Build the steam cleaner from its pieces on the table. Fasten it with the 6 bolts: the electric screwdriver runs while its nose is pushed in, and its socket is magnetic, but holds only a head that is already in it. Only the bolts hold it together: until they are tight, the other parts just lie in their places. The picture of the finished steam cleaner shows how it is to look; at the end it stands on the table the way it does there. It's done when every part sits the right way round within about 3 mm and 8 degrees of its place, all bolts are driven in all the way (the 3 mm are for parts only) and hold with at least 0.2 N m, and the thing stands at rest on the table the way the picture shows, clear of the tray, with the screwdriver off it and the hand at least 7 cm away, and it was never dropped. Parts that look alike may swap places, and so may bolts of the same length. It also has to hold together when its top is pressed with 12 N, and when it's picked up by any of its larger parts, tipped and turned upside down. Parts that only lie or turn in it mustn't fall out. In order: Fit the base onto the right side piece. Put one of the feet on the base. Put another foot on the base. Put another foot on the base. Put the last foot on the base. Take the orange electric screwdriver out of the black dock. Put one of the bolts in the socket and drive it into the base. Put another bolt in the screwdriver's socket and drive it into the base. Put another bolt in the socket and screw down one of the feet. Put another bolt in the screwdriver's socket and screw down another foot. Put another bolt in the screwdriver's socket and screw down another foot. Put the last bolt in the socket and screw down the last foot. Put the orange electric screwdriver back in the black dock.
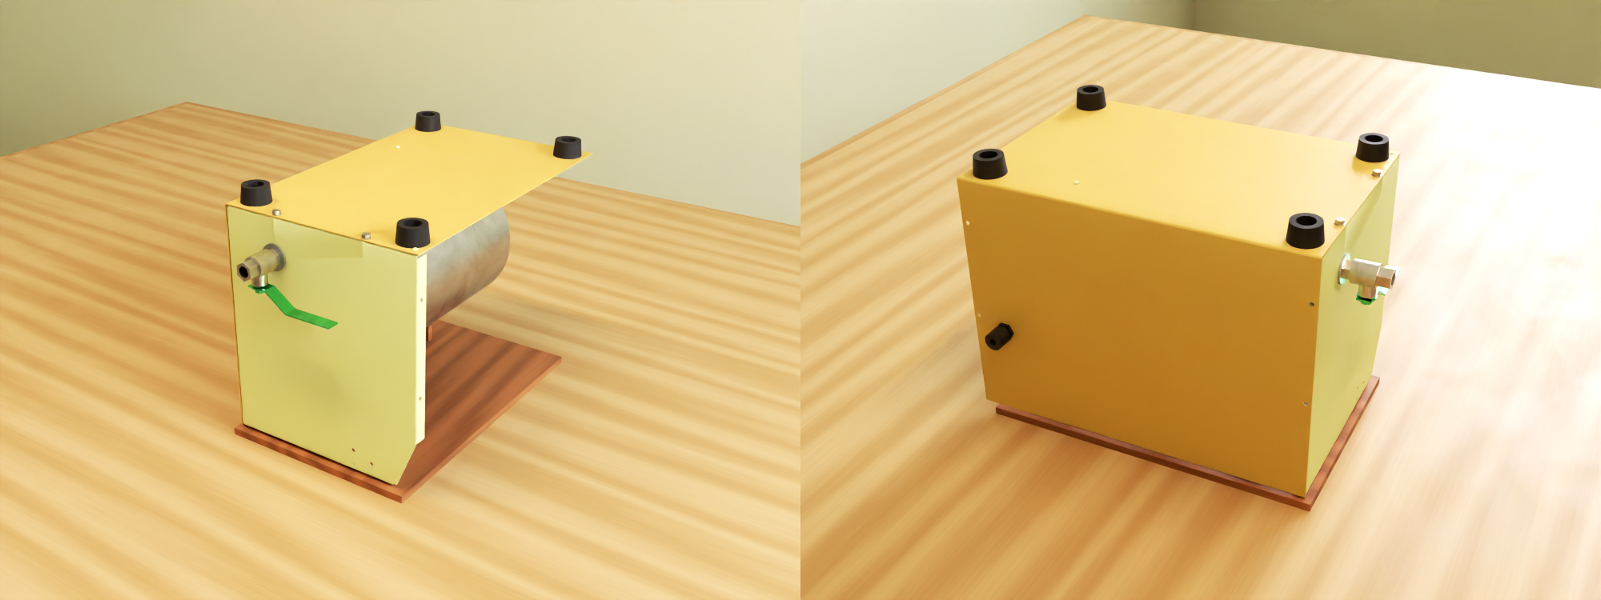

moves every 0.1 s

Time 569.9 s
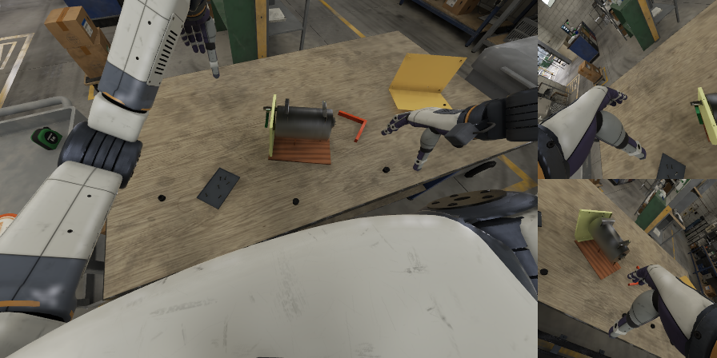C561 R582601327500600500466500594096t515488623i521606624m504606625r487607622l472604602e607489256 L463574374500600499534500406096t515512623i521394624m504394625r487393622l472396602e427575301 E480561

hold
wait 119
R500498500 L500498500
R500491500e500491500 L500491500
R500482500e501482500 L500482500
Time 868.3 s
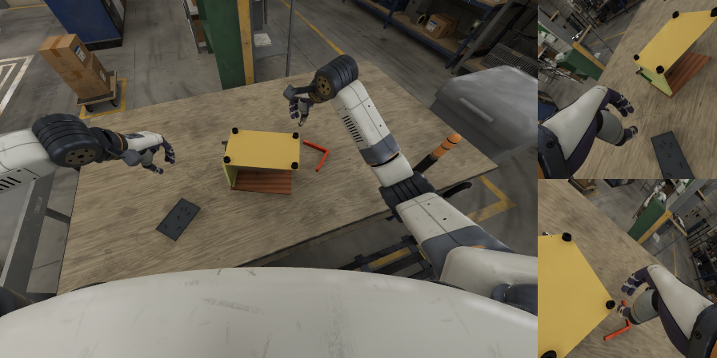C558 R524615380500600500465500594026t515526624i523567625m507568626r490541566l479539560e581606303 L425617334500600500466500406026t515474624i524433626m507433625r490460566l479461559e360558252 E500558

B510470500
L505499501500500501500 B515458501
L505499501 B519448501
B521442501
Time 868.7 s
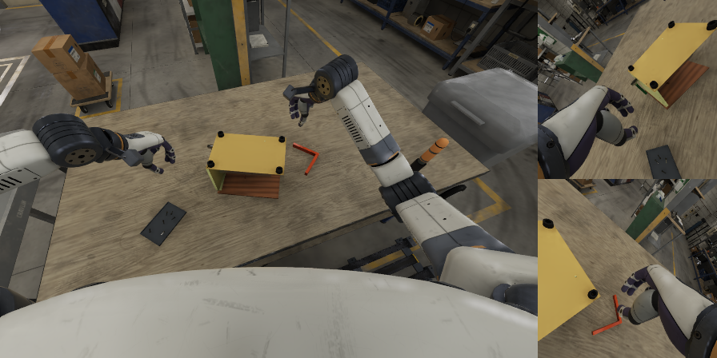C558 R524615380500600500465500594026t515526624i523567625m507568626r490541566l479539560e581606303 L425617334500600500466500406026t515474624i524433626m507433625r490460566l479461559e360558252 E500558

B522439500
B522439500
B521441501
B519447501
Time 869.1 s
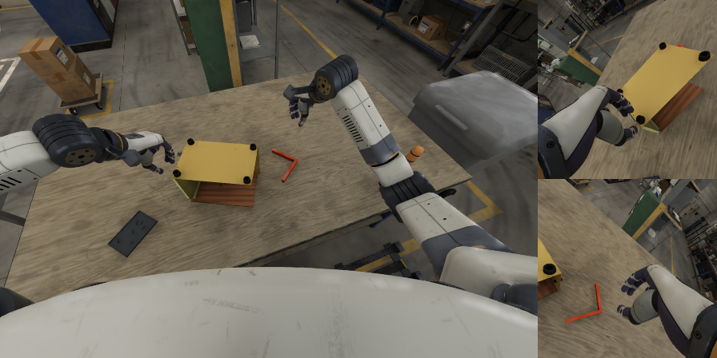C558 R523615380499600500465500594026t515526624i523567625m507568626r490541566l479539560e580606303 L425617334500600500466500406026t515474624i524433626m507433625r490460566l479461559e359558251 E500558

B516454500
B512464500
B508477500
B504491500
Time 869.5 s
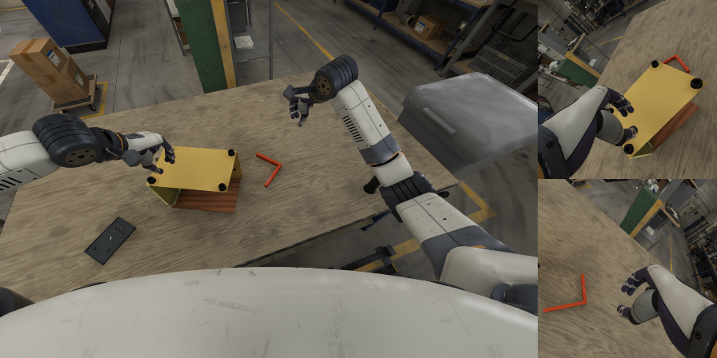C558 R523615380499600500465500594026t515526624i523567625m507568626r490541566l479539560e579606302 L424617334499600500466499406026t515474624i524433626m507433625r490460566l479461559e358558251 E500558

hold
hold
hold
hold
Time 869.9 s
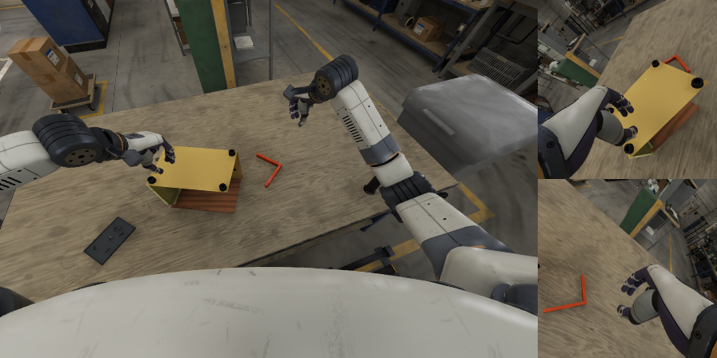C558 R524615380500600500465500594026t515526624i523567625m507568626r490541566l479539560e581606303 L425617334500600500466500406026t515474624i524433626m507433625r490460566l479461559e360558252 E500558

hold
hold
hold
hold
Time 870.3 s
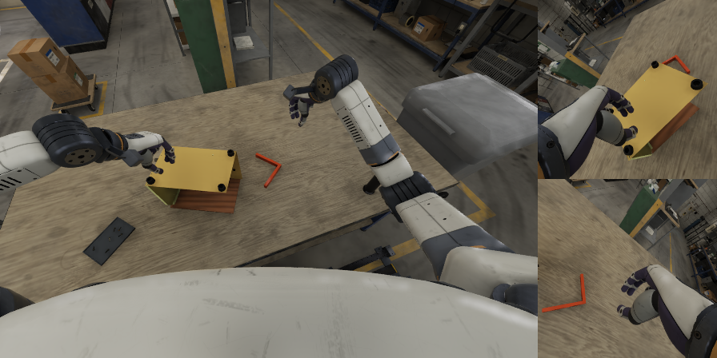C558 R523615380499600500465500594026t515526624i523567625m507568626r490541566l479539560e580606303 L425617334500600500466500406026t515474624i524433626m507433625r490460566l479461559e359558251 E500558

hold
hold
hold
hold
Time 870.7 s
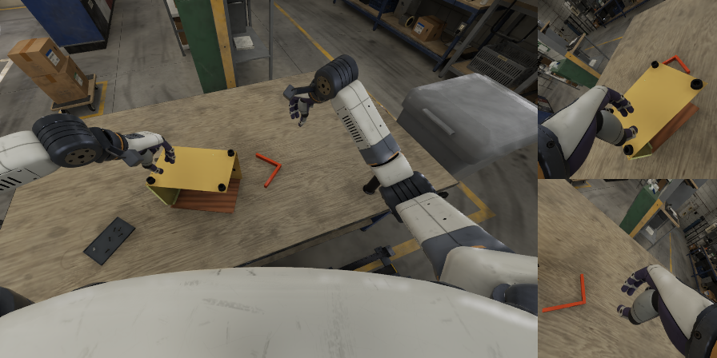C558 R523615380499600500465500594026t515526624i523567625m507568626r490541566l479539560e580606303 L425617334500600500466500406026t515474624i524433626m507433625r490460566l479461559e359558251 E500558

hold
hold
hold
hold
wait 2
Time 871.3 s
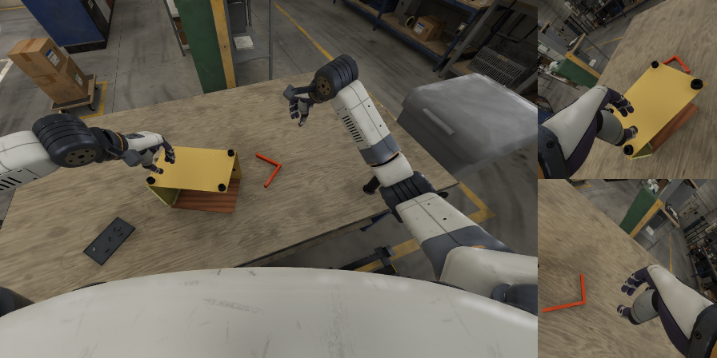C558 R523615380499600500465500594026t515526624i523567625m507568626r490541566l479539560e580606303 L425617334500600500466500406026t515474624i524433626m507433625r490460566l479461559e359558251 E500558

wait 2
Rt506502500i500502500m500500499
Rt528514497i500503496m499503498r500500504l500500501
Rt546533485i499506489m499509494r499505517l498502508
Rt545549469i500511485m499514489r498520531l494510521
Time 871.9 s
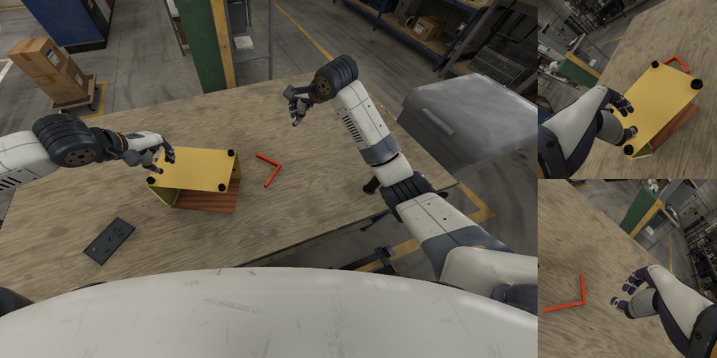C558 R523615380499600500465500594016t543539622i523569620m506571623r490541572l479539562e580606303 L425617334500600500466500406026t515474624i524433626m507433625r490460566l479461559e359558251 E500558

Rt523554460i500511487m499512489r497531532l490522527
Rt503540468m499507495r498530521l489523519
Rt497519484i500504495m499504497r499519509l494518510
Rt496507495r500510503l499509504
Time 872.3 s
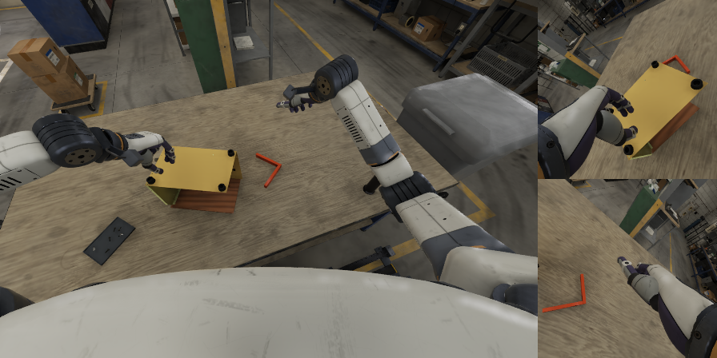C558 R523615380499600500465500594000t567593581i523580606m505583613r487574605l469564589e580606303 L425617334500600500466500406026t515474624i524433626m507433625r490460566l479461559e359558251 E500558

Rt498502499l499505502
Rt498501500r500502500l499502500
Rt499501499
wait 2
R506498498501501503500
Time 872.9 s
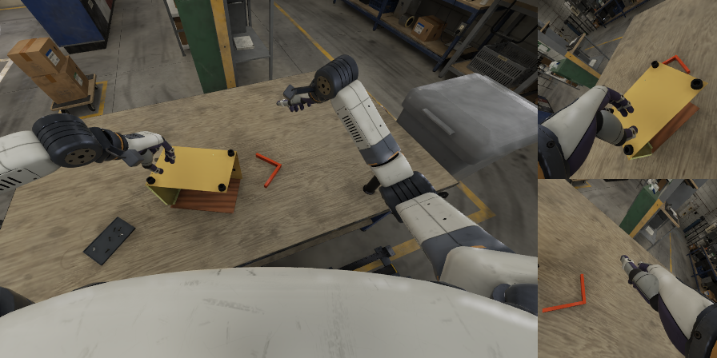C558 R523615380499600500465500594000t564596580i523581605m504584611r487578606l468568591e580606303 L425617334500600500466500406026t515474624i524433626m507433625r490460566l479461559e359558251 E500558

R514496496502502506500
R525493493502504511500
R532490491503505514500
R536487489504505516500
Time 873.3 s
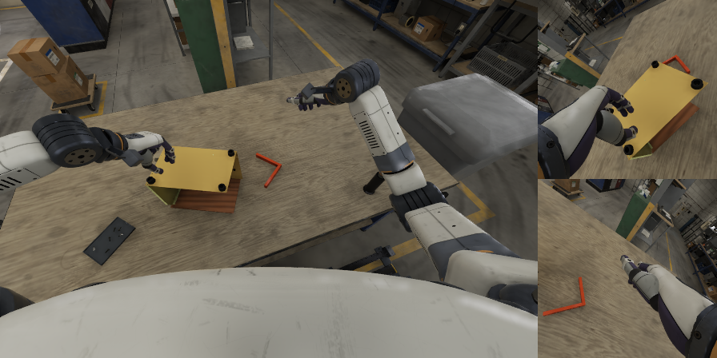C558 R531612378486599503470493595000t564596579i523581605m504584611r487578606l468568591e587609296 L425617334500600500466500406026t515474624i524433626m507433625r490460566l479461559e359558251 E500558

R536486489504505517500
R537484489504506518500
R537484489504506518500
R538483488504506517500
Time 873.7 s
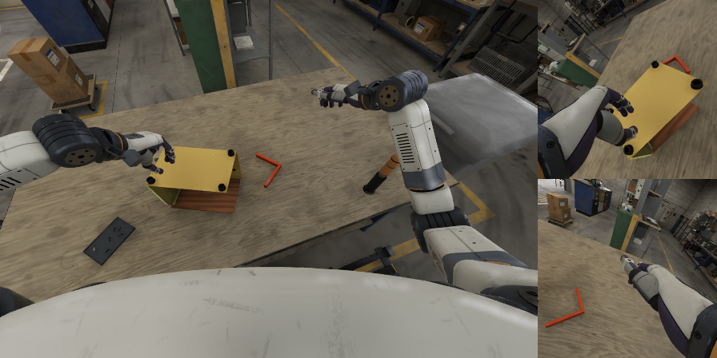C558 R545605374464593511480481596000t564596579i523581605m504584611r487578606l468568591e597613284 L425617334500600500466500406026t515474624i524433626m507433625r490460566l479461559e359558251 E500558

R538483488504506517500
R537483489504506517500
R536485490504506518500
R536485490504506517500
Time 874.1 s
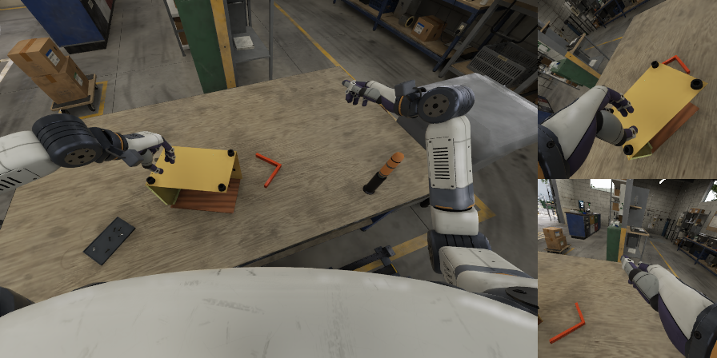C558 R559598370444580520494472596000t564596579i523581605m504584611r487578606l468568591e603617273 L425617334500600500466500406026t515474624i524433626m507433625r490460566l479461559e359558251 E500558

R537485489504506517500
R536487488504505517500e499511478
R536492488504505518500
R536495488504506518500
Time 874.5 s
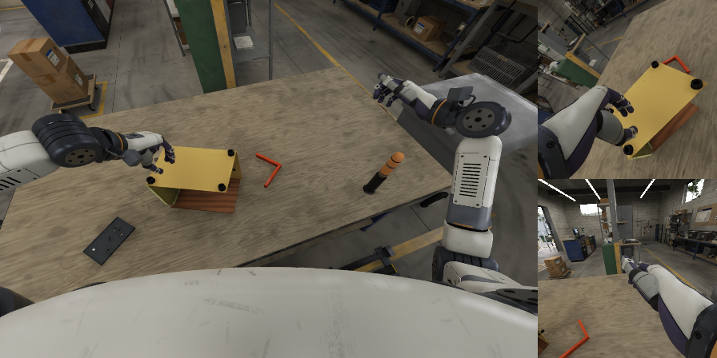C558 R573592365429563529509467594000t564596579i523581605m504584611r487578606l468568591e603621263 L425617334500600500466500406026t515474624i524433626m507433625r490460566l479461559e359558251 E500558

R536497489503506517500
R536501488503506517500
R536505488504506518500
R536511488504506517500
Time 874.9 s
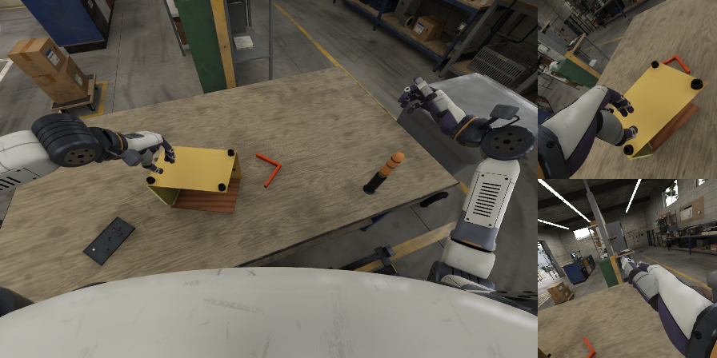C558 R588591361419543539525466591000t564596579i523581605m504584611r487578606l468568591e599625255 L425616334500600500466500406026t515474624i524433626m507433625r490460566l479461559e359558251 E500558

R535515488504505517500
R535521488504505517500
R535527489504506518500
R535533489504506517500
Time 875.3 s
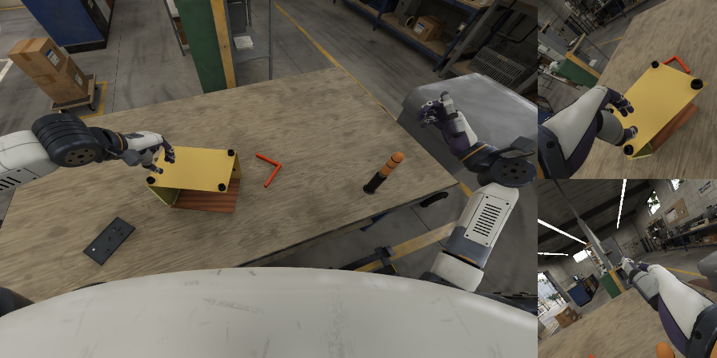C558 R602598356414520547540469586000t564596579i523581605m504584611r487578606l468568591e592630250 L425616334500600500466500406026t515474624i524433626m507433625r490460566l479461559e359558251 E500558

R535538490504506517500
R533543491504505516500
R531547492504505516500
R527547492503505514500
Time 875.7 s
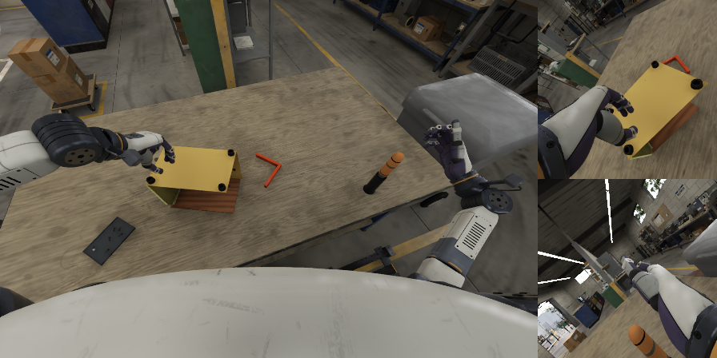C558 R616614353416498554553475581000t564596579i523581605m504584611r487578606l468568591e585633251 L425616334500600500466500406026t515474624i524433626m507433625r490460566l479461559e359558251 E500558

R522543493503504512500
R518539493502503509500
R515533494502503508500
R512526495501502506500
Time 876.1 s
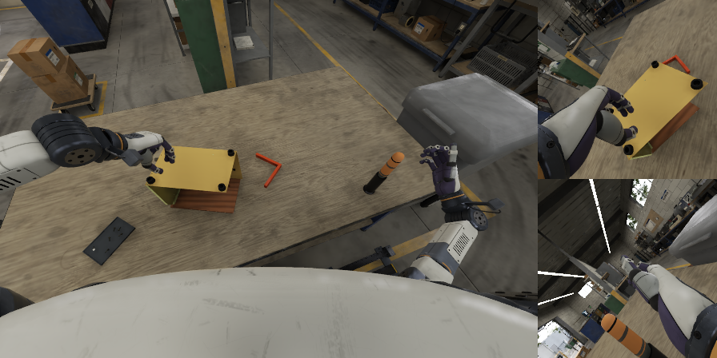C558 R624629350420484558560480577000t564596579i523581605m504584611r487578606l468568591e584633254 L425616334500600500466500406026t515474624i524433626m507433625r490460566l479461559e359558251 E500558

R509519497501501505500
R506511499
R503505500500501501500
hold
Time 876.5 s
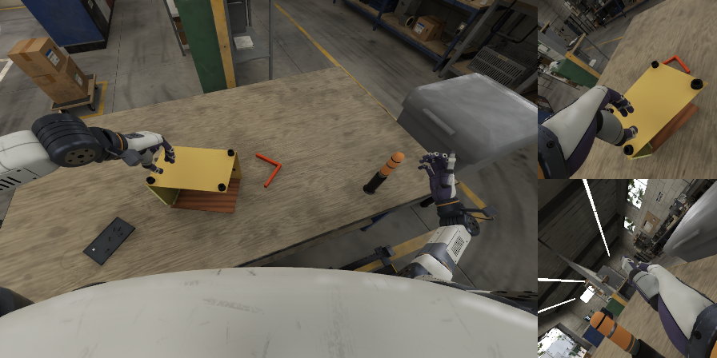C558 R626634349422479559562482576000t564596579i523581605m504584611r487578606l468568591e585632256 L425616334500600500466500406026t515474624i524433626m507433625r490460566l479461559e359558251 E500558

hold
hold
hold
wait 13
R493499500
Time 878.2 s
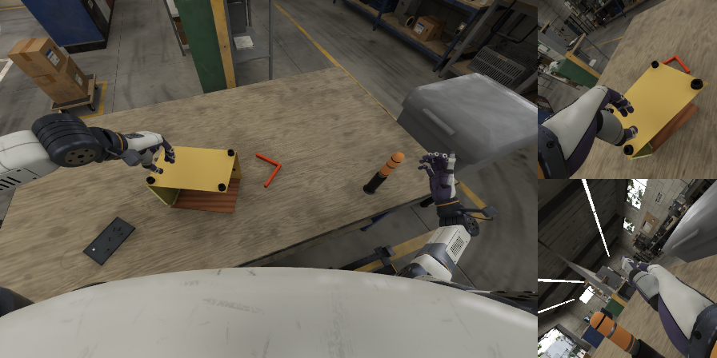C558 R626634349422480559563482576000t564596579i523581605m504584611r487578606l468568591e585632256 L425616334500600500466500406026t515474624i524433626m507433625r490460566l479461559e359558251 E500558

R482497502
R468495505
R457494509
R453493511
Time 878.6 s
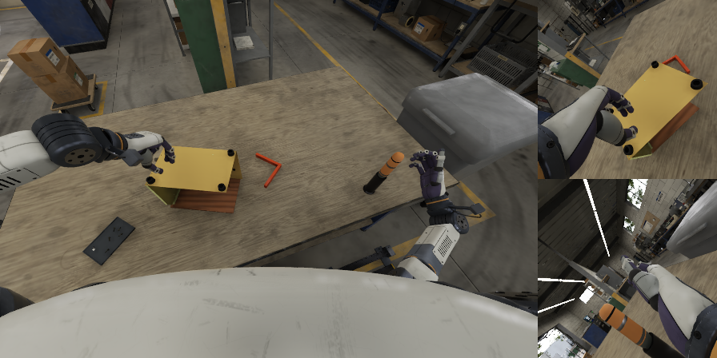C558 R615633351422480559562482576000t564596579i523581605m504584611r487578606l468568591e576636253 L425616334500600500466500406026t515474624i524433626m507433625r490460566l479461559e359558251 E500558

R455493512
R460494508
R467497502
R475500496
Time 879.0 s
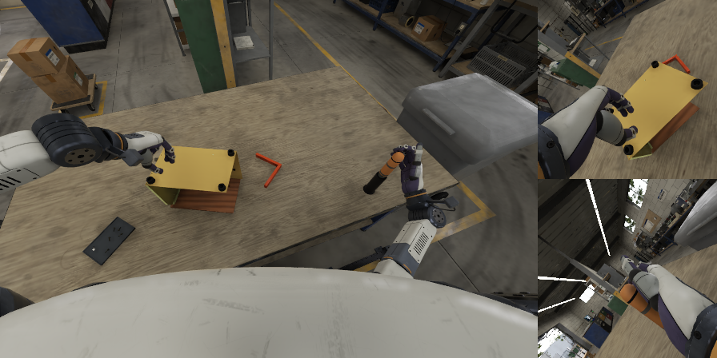C558 R599630354422480559563482576000t564596579i523581605m504584611r487578606l468568591e564638251 L425617334500600500466500406026t515474624i524433626m507433625r490460566l479461559e359558251 E500558

R483501494
R490501495
hold
hold
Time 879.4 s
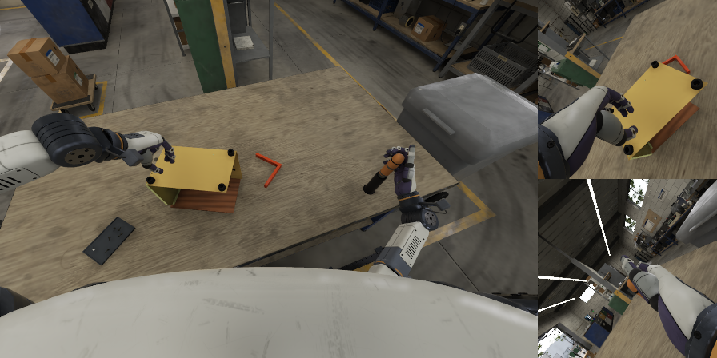C558 R594631353422480559563482576000t564596579i523581605m504584611r487578606l468569591e559639249 L425616334500600500466500406026t515474624i524433626m507433625r490460566l479461559e359558251 E500558

R500501500
hold
Rl500500501
Ri499487493m500486492r501486492l502489494
hold
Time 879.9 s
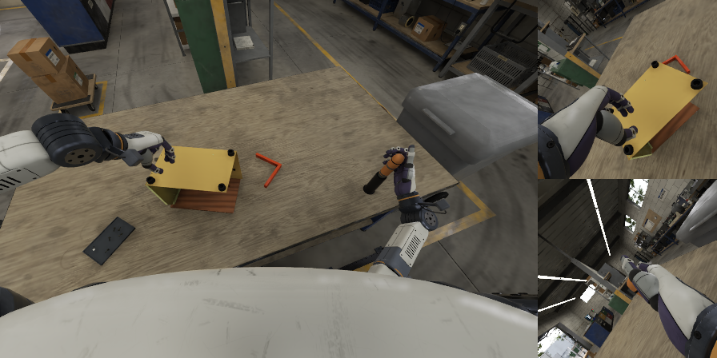C558 R594631353422480559562482576000t564596579i523580604m504583611r487578606l468568591e559639249 L425616334500600500466500406026t515474624i524433626m507433625r490460566l479461559e359558251 E500558

Ri500487492m500487491r500487492l500501500
R500500500i500490491m500489490r500490490
R500499501i500499500m500490490r500491490
R500498502m501491489r500492489l499502501
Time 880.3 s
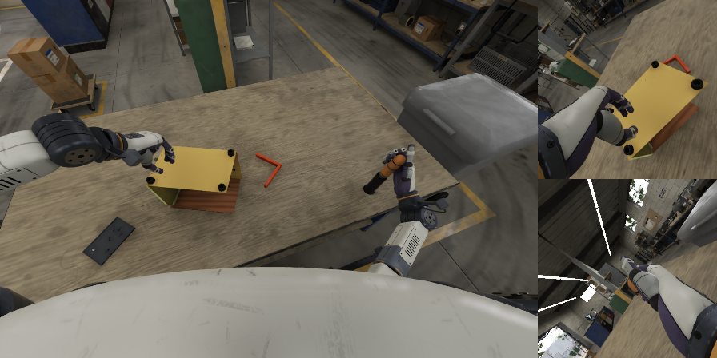C558 R594631353422479559562482576000t564596579i522564595m504563596r488558590l469567590e559638249 L425617334500600500466500406026t515474624i524433626m507433625r490460566l479461559e359558251 E500558

R500499503m501493489r500494489
R501499503i500498498m500499499r501499499l500496497
R501499502t499500500m500499499r501499499
Rt497501500i500497497m500499498r500499498l501496497
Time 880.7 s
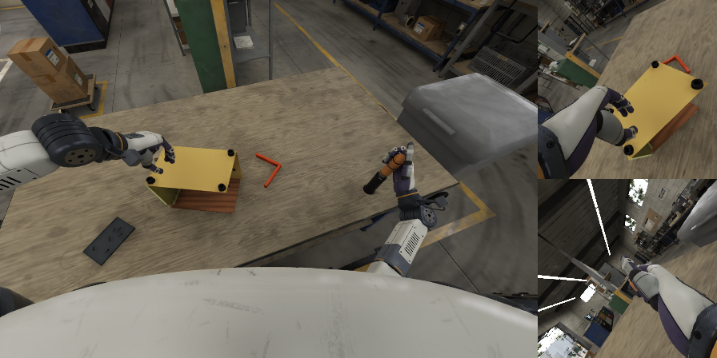C558 R594630355422480559562482576000t564596579i522565595m505558590r488554586l469564588e560638250 L425617334500600500466500406026t515474624i524433626m507433625r490460566l479461559e359558251 E500558

R500499501t496502500i500496497m500498497r500498497l501496498
Rt495502499i500496496m500498496r500498497l501496497
Rt495502499i500496496m500498496r500498496l500496497
Rt496502499i500496496m500498496l500497497
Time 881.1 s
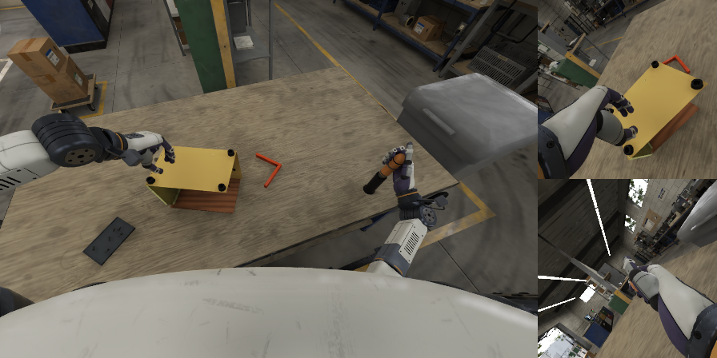C558 R594630355422480559563483576000t558598579i522560591m505556587r488552584l470559584e560638250 L425617334500600500466500406026t515474624i524433626m507433625r490460566l479461559e359558251 E500558

Rt496502499i500497497m500498496
Ri500497497m500498496r500498497
Ri500497497m500498496l500499499
Rt501499501i500497497m500498496
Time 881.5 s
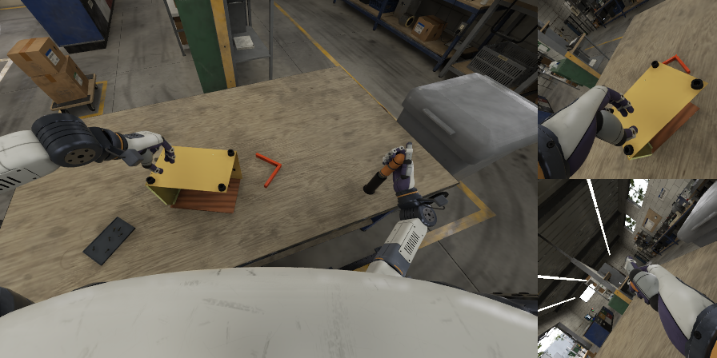C558 R594630355422480559562482576000t556600578i523558589m505554585r488550583l469558583e560638250 L425617334500600500466500406026t515474624i524433626m507433625r490460566l479461559e359558251 E500558

Rt504498501i500497497m500498496r500498497l500499499
Rt507497502i500498497l501499499
R500495498t507497501i499498497m500498496
R500485498i499498497r500499497l500499499
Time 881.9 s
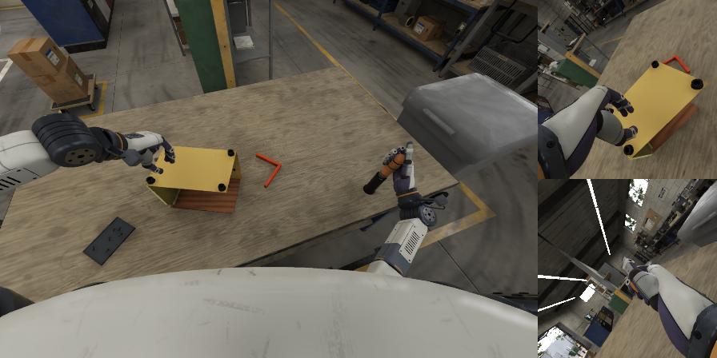C558 R594630355422480559562482576000t561597579i523556588m505552585r488549582l470557581e560638250 L425617334500600500466500406026t515474624i524433626m507433625r490460566l479461559e359558251 E500558

R500475499m500498496r500499497l500499499e507500490
R500469499i500498497r500499497l500499499e515500485
R500468499i500498497m500498496r500499497l500499499e519499483
R499469499i500498497r500499497l500499499e520499484
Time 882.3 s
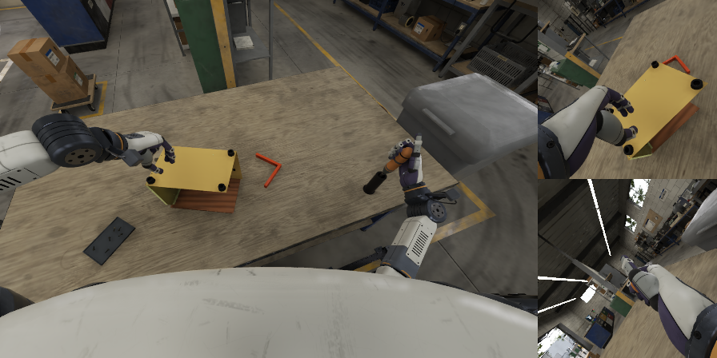C558 R594619355422479559562483576000t565596579i522554586m505550583r488547581l470555580e564638245 L425617334500600500466500406026t515474624i524433626m507433625r490460566l479461559e359558251 E500558

R499469500i500498497m500499496r500499497l500499499e523497484
R500469499i500498496m500499496r500499496l500499499e526496484
R501469499e526495488
R501470500i500498496m500499496r500499496l500499499
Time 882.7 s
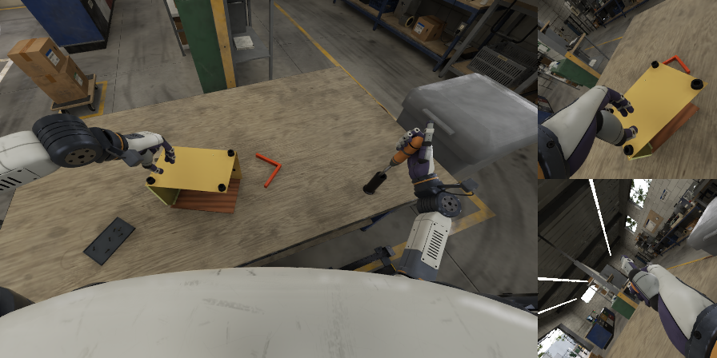C558 R594607355422479559562483576000t565595579i522552585m505548582r488545580l470554580e574637239 L425617334500600500466500406026t515474624i524433626m507433625r490460566l479461559e359558251 E500558

R500471501m500499495
R500474501r500499496
R500481500i500498496m500499495l500499499
R500490500r500499496
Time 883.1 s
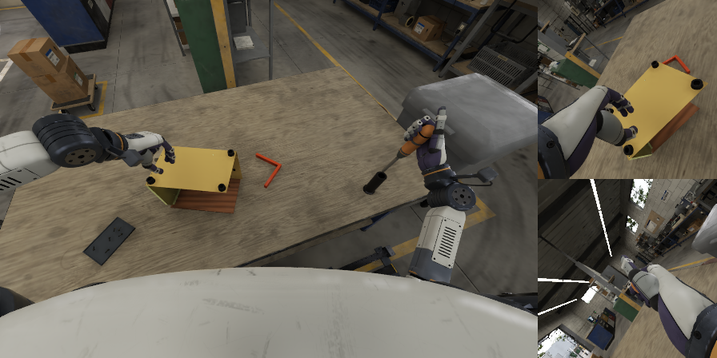C558 R594597355422479559562483576000t565595579i522551584m505547581r488544579l470554579e579636238 L425617334500600500466500406026t515474624i524433626m507433625r490460566l479461559e359558251 E500558

Rm500499495
R500499500500500499500i500498496r500499496l501499499
Rm500499495
hold
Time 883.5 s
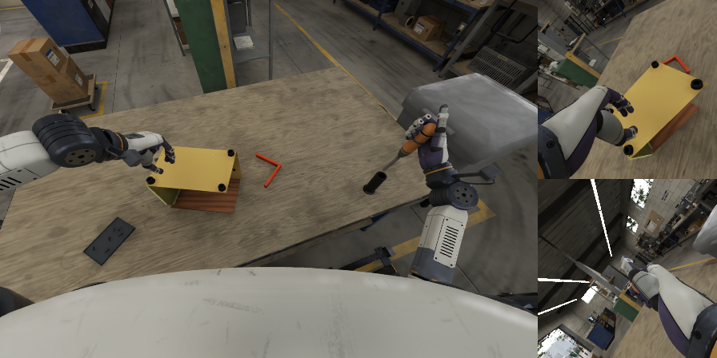C558 R594597355422479559562482576000t566595579i522550584m505546581r489543578l471553579e579636239 L425617334500600500466500406026t515474624i524433626m507433625r490460566l479461559e359558251 E500558

Ri500498496m500499495r500499496l500499499
hold
hold
Ri500498496m500499495r500499496l500499499
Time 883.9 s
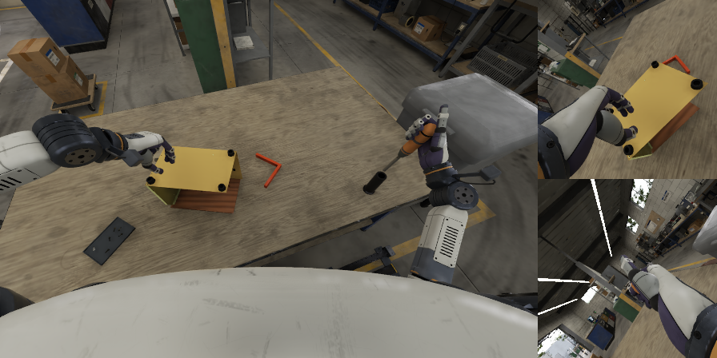C558 R594597355422479559562482576000t566595579i522549583m505545580r489542577l471552579e579636239 L425617334500600500466500406026t515474624i524433626m507433625r490460566l479461559e359558251 E500558

hold
hold
Rm500500495r500500495l500499499
hold
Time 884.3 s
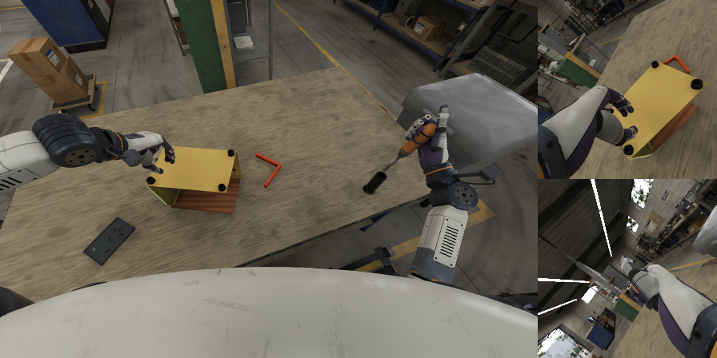C558 R594597355422479559562482576000t566595579i522548583m505544580r489541577l471551578e579636239 L425617334500600500466500406026t515474624i524433626m507433625r490460566l479461559e359558251 E500558

hold
Rm500500495r500500495l500499498
hold
hold
Rr500500495
